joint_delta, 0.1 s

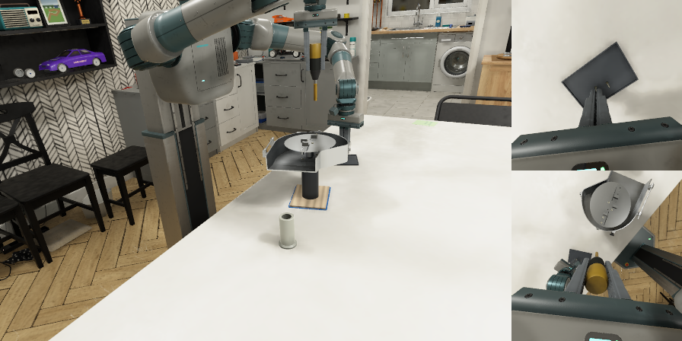R joints 106 -1 -83 100 -73 93 -15, 443 136 390, 0 1 -100, -89 -46 0, 36. L joints 72 57 -103 116 -112 70 -29, 484 319 22, 0 0 -100, -100 5 0, 2. Torso joints 742. Base. Camera 925 -927 563, -52 74 -42, 83 55 -8

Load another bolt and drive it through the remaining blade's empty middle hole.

R501500501500500500501490 L522541515506596449421498 B500500500
